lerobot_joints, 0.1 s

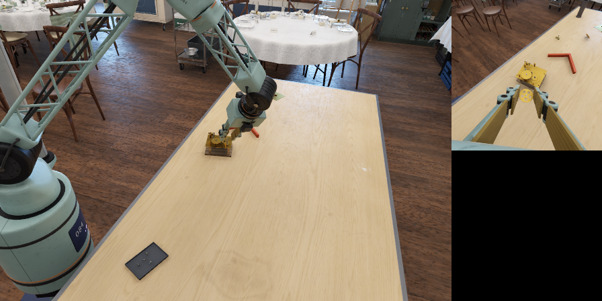R joints -8 39 104 43 55 -122, 707 289 169, -23 53 -82, 97 21 -14, 39. Torso joints 57. Base. Camera 575 -757 867, 9 80 -59, 99 -10 2
{"j1.pos": -8.3, "j2.pos": 39.4, "j3.pos": 104.3, "j4.pos": 42.9, "j5.pos": 55.1, "j6.pos": -122.0, "grip.pos": 22, "t1.pos": 56.8, "forward.pos": 0.0, "left.pos": 0.0, "turn_left.pos": 0.0}

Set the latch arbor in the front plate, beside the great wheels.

{"j1.pos": -11.1, "j2.pos": 40.6, "j3.pos": 104.7, "j4.pos": 48.5, "j5.pos": 55.1, "j6.pos": -122.9, "grip.pos": 0, "t1.pos": 56.8, "forward.pos": 0.0, "left.pos": 0.0, "turn_left.pos": 0.0}
